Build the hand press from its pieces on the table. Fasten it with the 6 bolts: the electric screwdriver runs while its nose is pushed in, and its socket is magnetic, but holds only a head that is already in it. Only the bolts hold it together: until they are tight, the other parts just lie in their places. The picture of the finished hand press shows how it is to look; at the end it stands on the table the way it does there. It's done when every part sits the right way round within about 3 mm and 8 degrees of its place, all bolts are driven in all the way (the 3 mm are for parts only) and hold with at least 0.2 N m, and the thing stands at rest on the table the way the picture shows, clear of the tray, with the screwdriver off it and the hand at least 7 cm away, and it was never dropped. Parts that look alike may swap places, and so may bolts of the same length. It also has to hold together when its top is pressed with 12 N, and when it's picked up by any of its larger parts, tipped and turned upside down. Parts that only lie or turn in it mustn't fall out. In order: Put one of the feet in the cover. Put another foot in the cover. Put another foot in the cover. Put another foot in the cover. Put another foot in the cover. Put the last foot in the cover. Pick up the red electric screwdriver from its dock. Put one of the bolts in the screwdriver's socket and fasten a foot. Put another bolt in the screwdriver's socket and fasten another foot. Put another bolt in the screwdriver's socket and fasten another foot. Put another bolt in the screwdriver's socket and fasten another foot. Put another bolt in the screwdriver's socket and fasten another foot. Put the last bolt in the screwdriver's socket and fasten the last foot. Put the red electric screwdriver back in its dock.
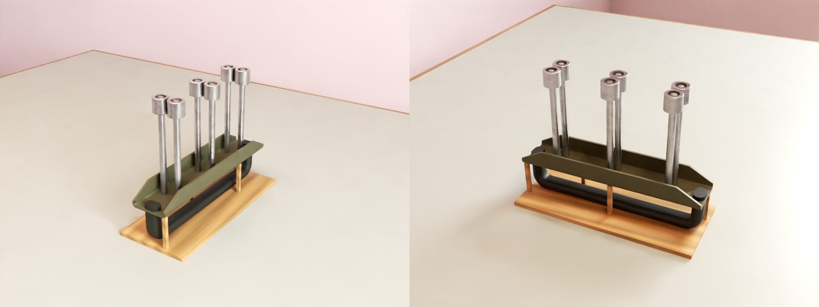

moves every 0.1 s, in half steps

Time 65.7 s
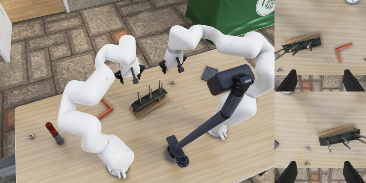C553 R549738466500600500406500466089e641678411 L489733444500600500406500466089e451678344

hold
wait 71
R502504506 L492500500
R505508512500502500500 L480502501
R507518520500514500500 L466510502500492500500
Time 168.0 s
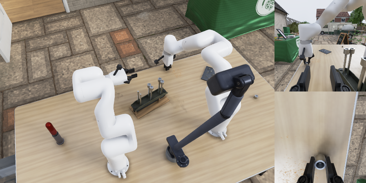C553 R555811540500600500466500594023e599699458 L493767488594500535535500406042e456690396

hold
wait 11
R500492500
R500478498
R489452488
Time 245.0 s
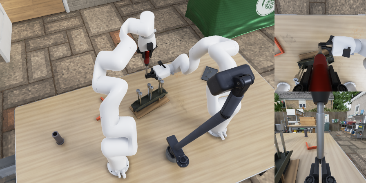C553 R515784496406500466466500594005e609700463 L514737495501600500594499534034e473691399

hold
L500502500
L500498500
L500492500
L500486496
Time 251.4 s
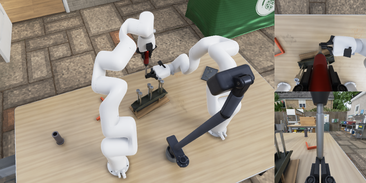C553 R515784496406500466466500594003e609700463 L513736495501600500594499534034e473691398

L502500500
L502500502
L498500502
hold
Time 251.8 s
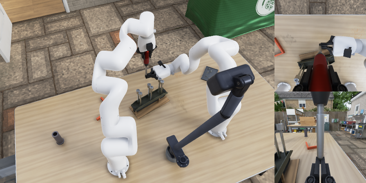C553 R515785496406500466466500594003e609700463 L513737495501600500594500534034e473691399

L496498500
L498498498
L500498496
hold
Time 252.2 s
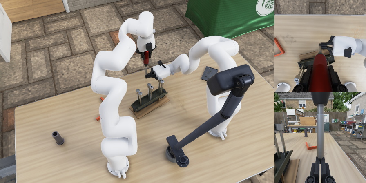C553 R515784496406500466466500594003e609700463 L513737495501600500594499534034e473690398

L504500498
L502500500
L502500502
R500498500 L500504502
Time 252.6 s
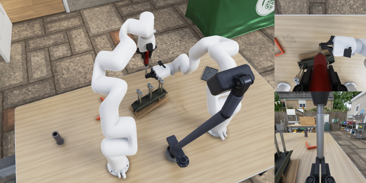C553 R515784496406500466466500594003e609700463 L513737495500600500594499534034e473691398

L500510500
L500514500
L498514500
L498512500
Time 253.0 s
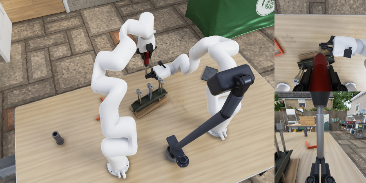C553 R515785496406500466466500594003e609700463 L513738495501600500594499534034e473690398

hold
L500502500
L500494500
hold
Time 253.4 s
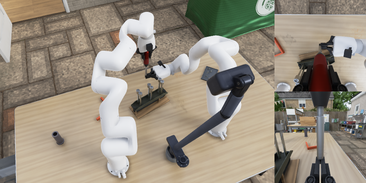C553 R515784496406500466466500594003e609700463 L513737495500600500594499534034e473691398

L500500502
hold
L500500500
hold
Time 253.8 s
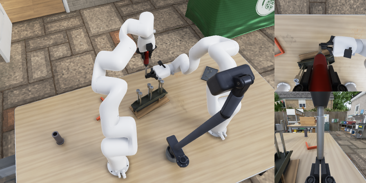C553 R515784496406500466466500594003e609700463 L513737495501600500594499534034e473691398

hold
hold
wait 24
R500500500500500500514
R500500500500500500510
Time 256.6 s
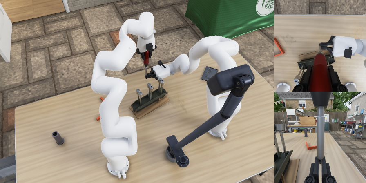C553 R515784496406500466466500594010e609700463 L513737495501600500594499534034e473691398

hold
hold
R504502500
R514504505
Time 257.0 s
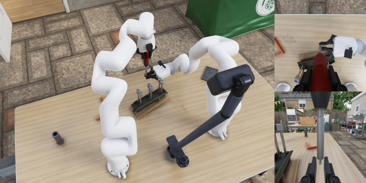C553 R515784496406500466466500594016e609700463 L513738495501600500594499534034e473691398

R529508511 L500494500
R543512514 L506486496
R555512515500500498500 L513474487
R561512515504502492500 L529456471
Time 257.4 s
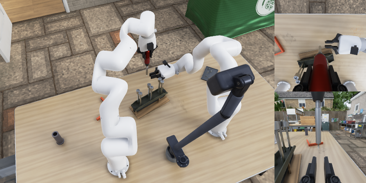C553 R523786499406500466466501594016e612700464 L514735494501600500594499534034e474690398

R567510513507504484500 L540442456
R581510510509504472500 L549436446500500500500
R601514515512508461495 L555438439
R605512517514510455500 L557442437498500500500
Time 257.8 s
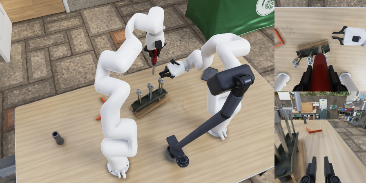C553 R541789502406521471471500596016e616692456 L524723483501600500594499534034e477688393

R605514511513510447500 L559446435
R605514513513510445506 L555464441
R607516513513510441500 L546486450
R611518517513512437500 L530506467
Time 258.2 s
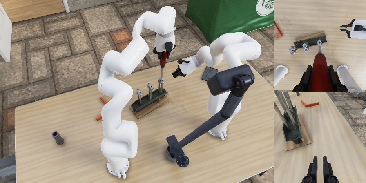C553 R568793505424563484480500598012e619682440 L537715469501600499594500534034e480686389

R609516515511512435500 L513514483
R611518513509512437500 L502514496
R613516515509512435500 L500504500
R613516515507512434500
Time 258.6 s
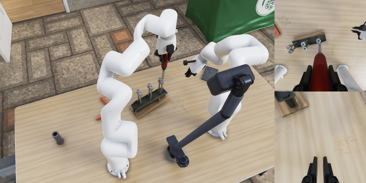C553 R589796508453588494488501599012e621678428 L538717468501600499594499534034e480684386

R613514517507512436500
R613512517505510440500
R609514513503510444500
R611516513502510448500
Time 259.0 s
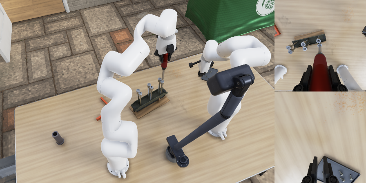C553 R616800511499600500498500600012e622677425 L538717468501600499594499534034e480684386

R609520513500510452500
R597518513500508460500
R575516510501504470500
R552518507
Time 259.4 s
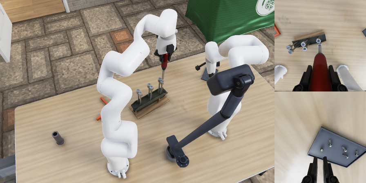C553 R634803513523597499503500600012e622679431 L538717468501600499594499534034e480684386

R530516505500500494500
R514510501
hold
hold
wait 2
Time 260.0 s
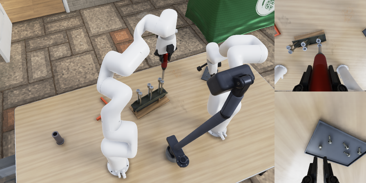C553 R638805514526597499503500600012e622680434 L538717468501600499594499534034e480684386

hold
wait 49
R500502500500500502503
R500512500500500506503 L498504500
R502522500501500512503 L496512498
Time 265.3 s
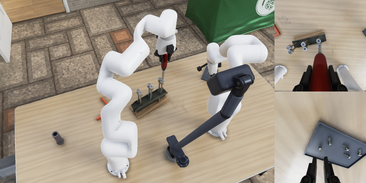C553 R637807514523597499503500600015e622680434 L538718468501600499594500534034e479684386

R504526498501500512495 L498512498
R504522500500500508500 L500506500
R500518498500500504500 L500504500
R500510502 L498504500
